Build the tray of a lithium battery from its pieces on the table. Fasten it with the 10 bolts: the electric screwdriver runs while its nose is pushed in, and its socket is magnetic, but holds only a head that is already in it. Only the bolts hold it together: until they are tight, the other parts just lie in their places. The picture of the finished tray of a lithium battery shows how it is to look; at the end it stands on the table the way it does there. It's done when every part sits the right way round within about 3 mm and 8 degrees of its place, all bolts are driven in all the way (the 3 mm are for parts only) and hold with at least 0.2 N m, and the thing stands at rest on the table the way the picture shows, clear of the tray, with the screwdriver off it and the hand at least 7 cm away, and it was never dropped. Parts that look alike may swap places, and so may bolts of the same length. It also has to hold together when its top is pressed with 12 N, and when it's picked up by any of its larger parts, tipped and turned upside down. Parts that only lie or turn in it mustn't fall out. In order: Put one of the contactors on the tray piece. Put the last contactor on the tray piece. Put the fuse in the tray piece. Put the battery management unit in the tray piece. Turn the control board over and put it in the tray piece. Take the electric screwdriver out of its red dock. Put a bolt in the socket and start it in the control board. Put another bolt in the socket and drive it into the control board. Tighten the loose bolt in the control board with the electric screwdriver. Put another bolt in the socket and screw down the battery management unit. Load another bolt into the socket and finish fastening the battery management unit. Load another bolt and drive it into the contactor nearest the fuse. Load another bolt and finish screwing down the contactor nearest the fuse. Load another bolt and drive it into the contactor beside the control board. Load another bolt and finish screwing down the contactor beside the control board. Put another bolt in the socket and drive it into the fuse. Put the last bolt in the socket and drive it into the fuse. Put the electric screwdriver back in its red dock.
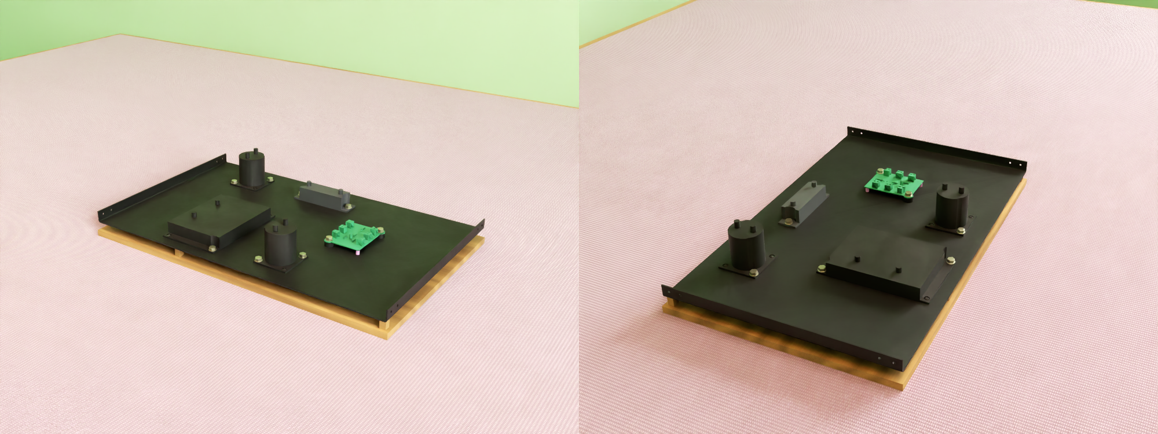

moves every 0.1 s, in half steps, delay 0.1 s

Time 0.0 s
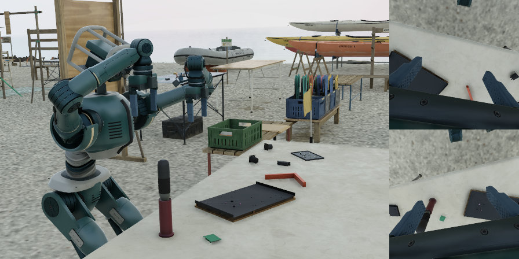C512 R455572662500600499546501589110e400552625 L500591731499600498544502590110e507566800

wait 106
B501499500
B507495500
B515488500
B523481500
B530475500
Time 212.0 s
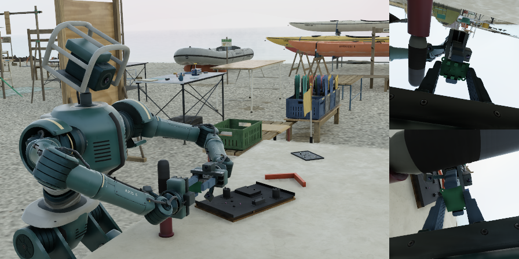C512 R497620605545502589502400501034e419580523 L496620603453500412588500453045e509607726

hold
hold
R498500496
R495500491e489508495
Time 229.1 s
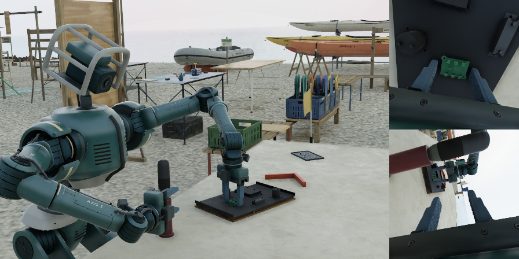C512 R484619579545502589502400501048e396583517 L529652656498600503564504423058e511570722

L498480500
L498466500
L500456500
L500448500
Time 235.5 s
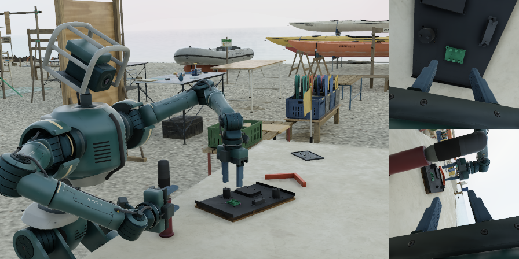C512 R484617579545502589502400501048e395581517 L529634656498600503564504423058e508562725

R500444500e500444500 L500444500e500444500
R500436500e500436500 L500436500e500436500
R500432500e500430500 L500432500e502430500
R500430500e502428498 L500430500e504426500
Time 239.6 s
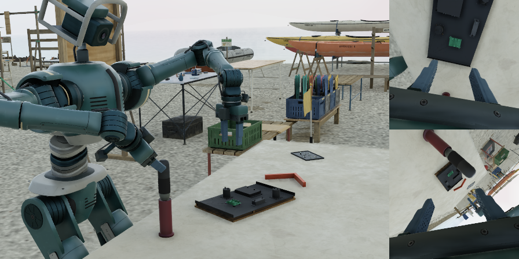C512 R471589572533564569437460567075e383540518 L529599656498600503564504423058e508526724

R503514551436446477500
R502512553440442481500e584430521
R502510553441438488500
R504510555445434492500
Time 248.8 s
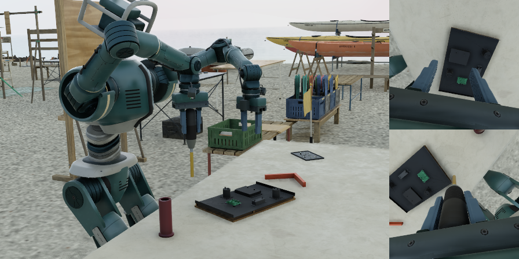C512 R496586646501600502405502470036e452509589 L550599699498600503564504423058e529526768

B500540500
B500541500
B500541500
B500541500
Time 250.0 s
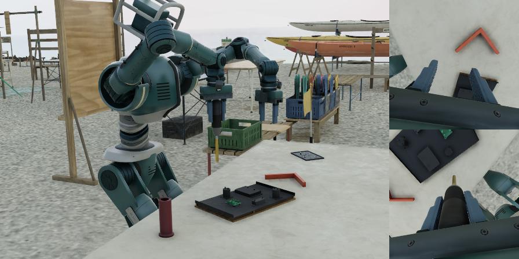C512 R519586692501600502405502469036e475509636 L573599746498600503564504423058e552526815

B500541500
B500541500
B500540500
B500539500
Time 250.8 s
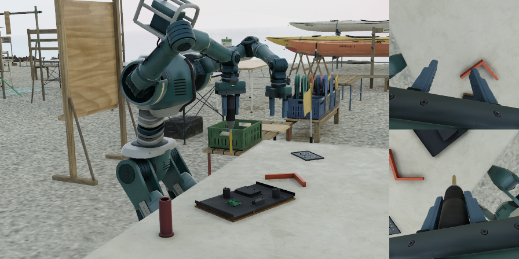C512 R533586722501600502405502469036e490509666 L588599776498600503564504423058e566526845

B500534500
B500532501
B500531501
B500529500
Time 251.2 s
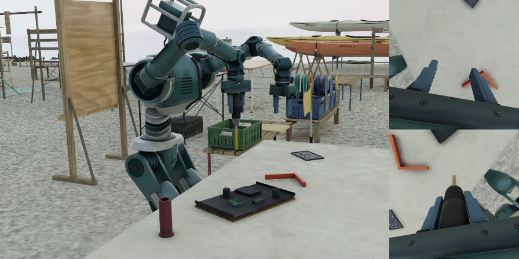C512 R540586735501600502405502469036e496509678 L594599789498600503564504423058e572526858

B500528499
B500526500
B500525500
B500523500
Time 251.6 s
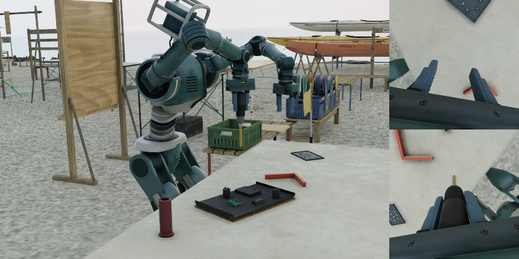C512 R545586746501600502405502469036e501509689 L599599800498600503564504423058e578526868

B500521500
B500519500
B500517500
B500515500
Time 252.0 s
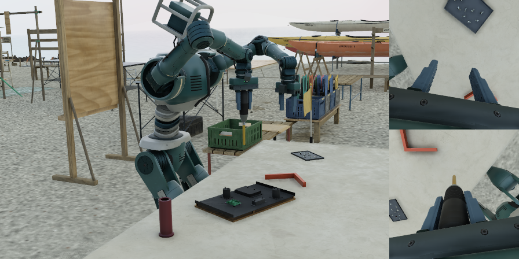C512 R549586754501600502405502469036e505509697 L603599808498600503564504423058e581526876

B500513500
B500511500
B500509500
B500507500
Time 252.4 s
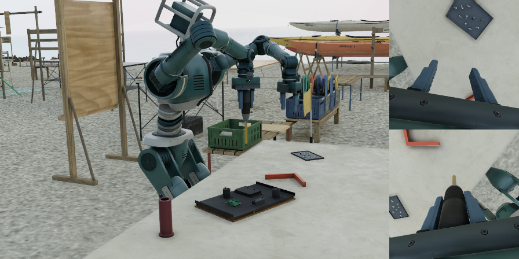C512 R551586759501600502405502469036e507509702 L606599813498600503564504423058e584526882

B500505500
hold
hold
hold
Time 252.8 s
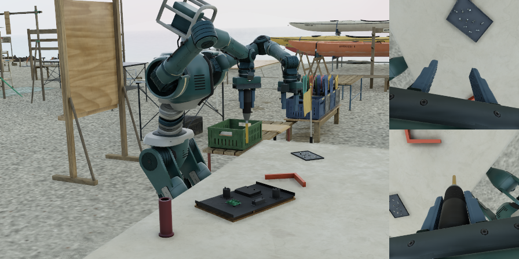C512 R552586761501600502405502469036e508509704 L606599815498600503564504423058e585526884

hold
hold
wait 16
L500500500500500500540
L504504502500500500540
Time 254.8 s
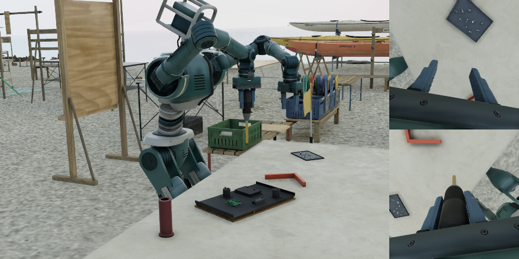C512 R552586761501600502405502469036e508509704 L606599815498600503564504423058e585526883

L508512505500500500540
L517526510500500500540
L529538513500500500533
L540552518
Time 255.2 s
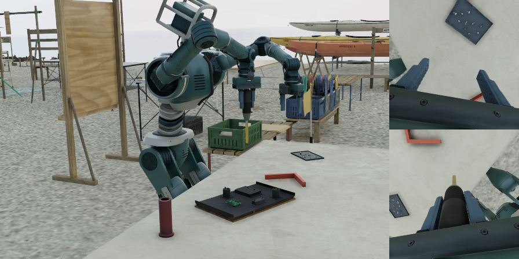C512 R552586761501600502405502469036e508509704 L609602816498600503564504423091e585527884

L550566522498500498500e512544503
L555574526
L559578529
L559576527
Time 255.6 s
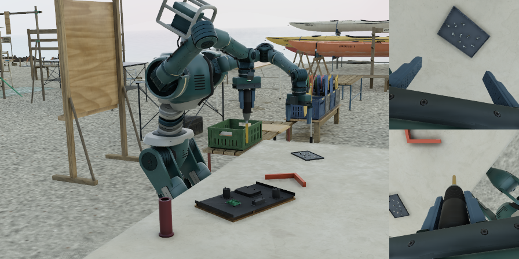C512 R552586761501600502405502469036e508509704 L620616821498600503564503423110e588535884

L557574526
L550566524
L542554519
L531538511498500498500
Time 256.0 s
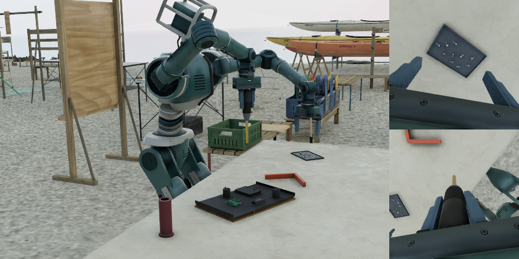C512 R552586761501600502405502469036e508509704 L631631826498600503564503423110e590544881

L519524508
L510512505
L504504502
hold
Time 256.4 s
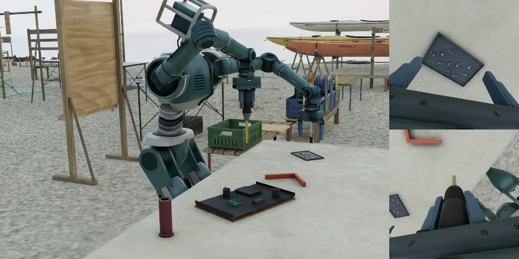C512 R552586761501600502405502469036e508509704 L634636828499600502564502423110e591548879

L500500500
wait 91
L500500500500502500460
L500500500500508500460
L498502498500518500460
L498502498500532498460
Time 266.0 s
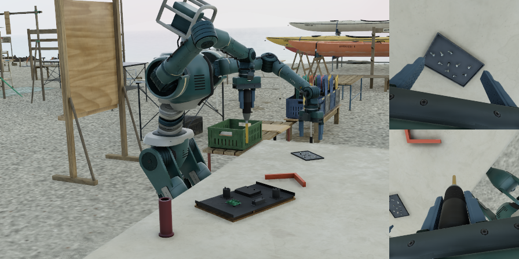C512 R552586761501600502405502469036e508509704 L635636828499600502562502422097e591548879

L498504496500548498460
L500506496500562498460
L501508494500576498460
L501508494500586498460
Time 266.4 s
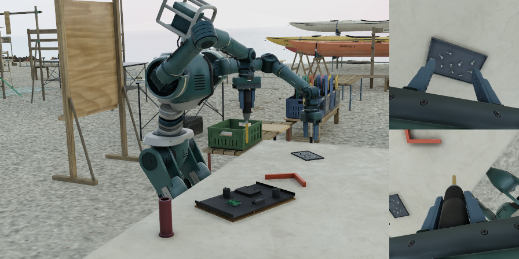C512 R552586761501600502405502469036e508509704 L634637827501600503534502406061e591549879

L499508494500592498460
L499508494502594498467
L499508494502596498500e503502494
L501508492502596498500
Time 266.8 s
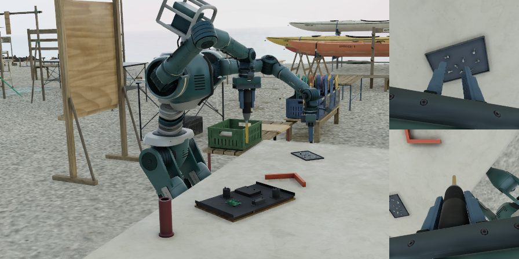C512 R552586761501600502405502469036e508509704 L635639826503600502471503404025e591551879

L501508492500596498500
L499510494502596498500
L501508494502596498500
L499508492502596498500
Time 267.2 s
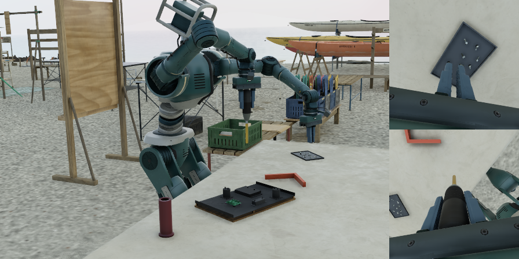C512 R552586761501600502405502469036e509508704 L635640824505600501416505445010e592552878

L499508494502596498500
L501508494502596496500
L501508494502594496500e503500494
L499508492504594498500
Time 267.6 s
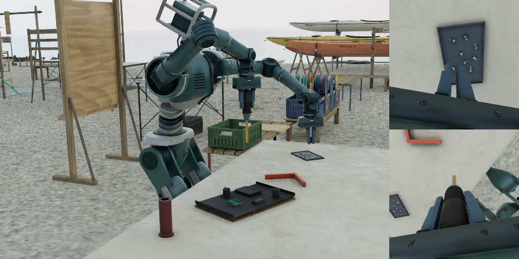C512 R552586761501600502405502469036e509508704 L635642822507600499401507511010e592554877

L501506494504596498500
L501506494504596496500
L498510496504596496500
L499508494504594496500
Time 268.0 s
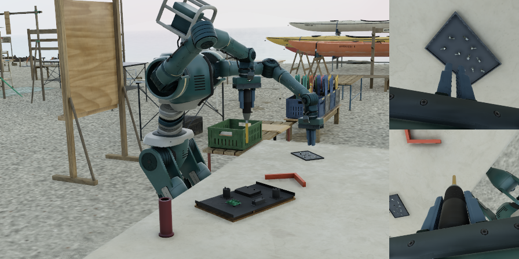C512 R552586761501600502405502469036e508509704 L635644821507600497431507572010e592555876

L501510492506590499500
L499512494506582499500e503502488
Re502498500 L499516494504568498500
L500516496502554498500
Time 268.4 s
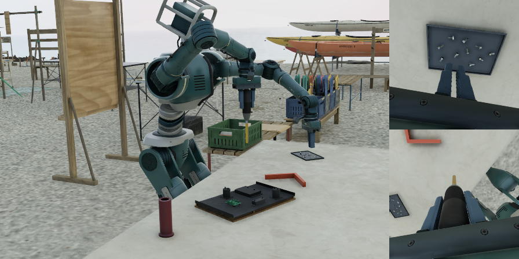C512 R552586761501600502405502469036e508509704 L634646819506600497488504599010e592556874

L500518498502538498500
L498520500502524500500
L500514500500512500500
L500510500
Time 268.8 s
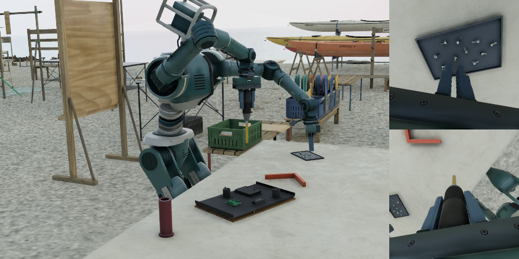C512 R552586761501600502405502469036e509509704 L634650819506600497518502598010e593557872

L500508500
hold
hold
hold
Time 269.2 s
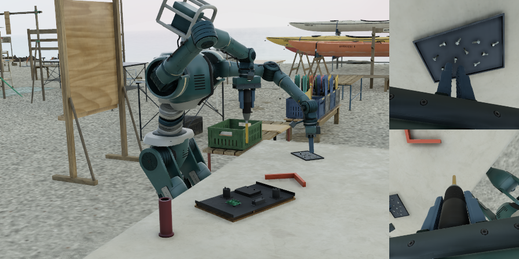C512 R552586761501600502405502469036e508509704 L634651819506600497520502598010e593558872

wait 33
L500502502500496500500
L500506502500490498500
L500510502500486498500
L500510502500486500500
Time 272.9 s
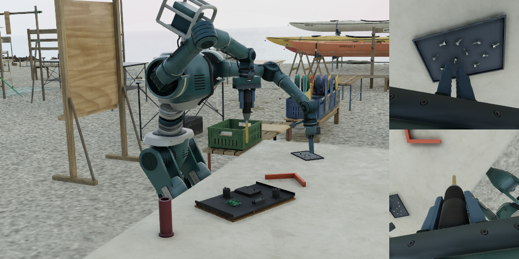C512 R552586761501600502405502469036e508509704 L634652819507600497515502599010e593558872

L500508502
L500508500500496500500
L500510500
L500510500
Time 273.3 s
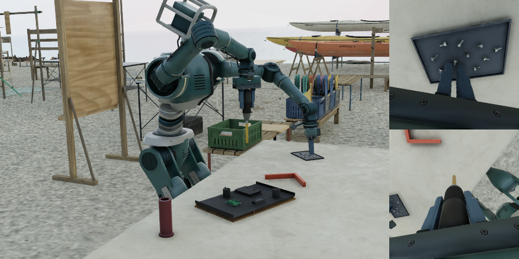C512 R552586761501600502405502469036e508509704 L634654819507600497510502600010e593559871

L500508500
hold
L500502498
L500502500
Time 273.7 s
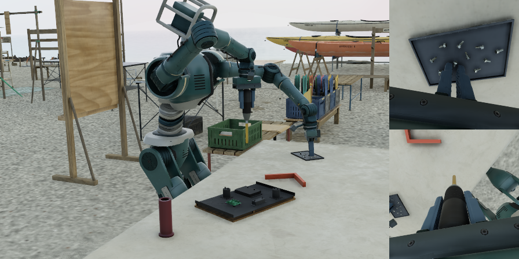C512 R552586761501600502405502469036e508509704 L634655819507600497510502600010e593560871

L500504500
L500504500
L500504500
hold
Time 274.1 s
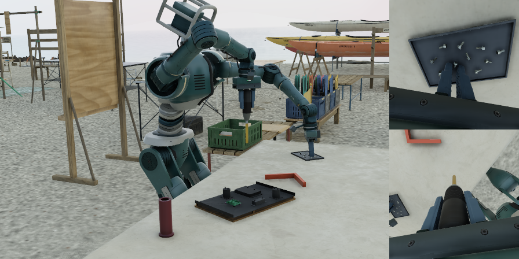C512 R552586761501600502405502469036e508509704 L634656819507600497510502600010e593561871

L500500500
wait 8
L500500502
L500500502500500500491
hold
hold
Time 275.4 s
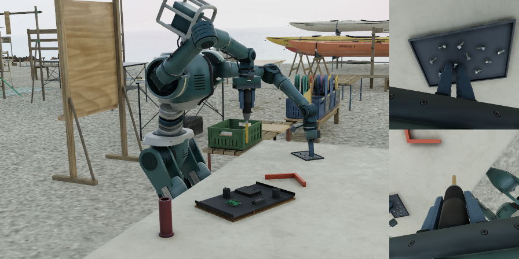C512 R552586761501600502405502469036e508509704 L634656819507600497510502600009e593561871

hold
hold
hold
hold
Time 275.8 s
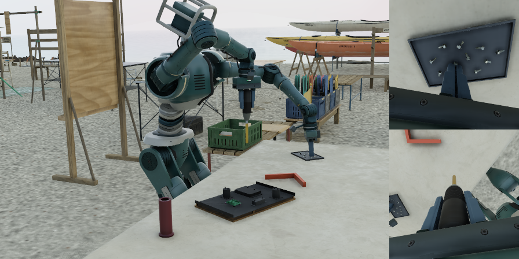C512 R552586761501600502405502469036e508509704 L634656819507600497510502600001e593561871

hold
hold
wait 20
R506498501 L500498500
R514500500 L500494500
